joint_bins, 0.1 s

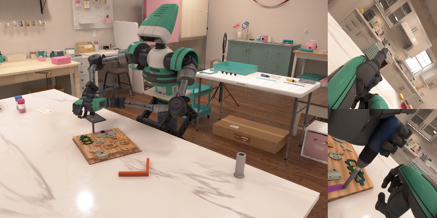R joints 83 55 -96 107 25 -31 63, 583 -116 92, 31 16 -94, 84 41 34, 3, tips 18 34 106, 18 60 108, 7 43 74, -10 40 66, -21 39 60. L joints 51 24 -70 99 134 41 2, 587 -95 220, 48 -87 8, -88 -48 -2, 0, tips 65 -96 80, 22 -38 74, 5 -38 74, -11 -31 67, -28 -40 72. Torso joints 229. Base. Camera 1409 1269 713, -70 -63 -34, -68 74 2

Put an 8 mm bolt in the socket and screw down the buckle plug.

128 128 128 128 128 128 128 8 128 128 128 128 128 128 128 128 128 128 128 128 128 128 128 128 128 128 127 127 128 129 0 128 128 128 128 128 128 128 128 128 128 128 128 128 128 128 128 128 128 128
